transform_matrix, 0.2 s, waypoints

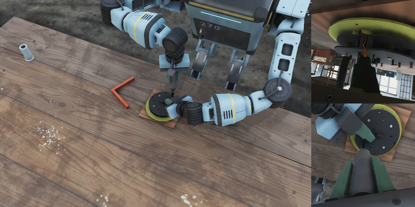R 448 -84 186, 0 0 -100, 48 -88 0, 31. L 472 -95 53, -41 -71 -56, 87 -50 0, 0. Base. Camera 1141 199 1068, -51 -27 -82, -44 90 -3
right matrix: 0.877 0.480 0.004 0.448 0.480 -0.877 0.000 -0.084 0.004 0.002 -1.000 0.186; gripper: 0.031
left matrix: 0.283 0.865 -0.414 0.472 0.488 -0.502 -0.715 -0.095 -0.826 0.000 -0.564 0.053; gripper: 0.000
base: 0.000 0.000 0.000

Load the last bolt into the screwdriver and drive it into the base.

right matrix: 0.878 0.479 0.002 0.448 0.479 -0.878 -0.004 -0.084 0.000 0.004 -1.000 0.187; gripper: 0.000
left matrix: 0.287 0.865 -0.412 0.472 0.499 -0.502 -0.706 -0.095 -0.818 -0.003 -0.576 0.048
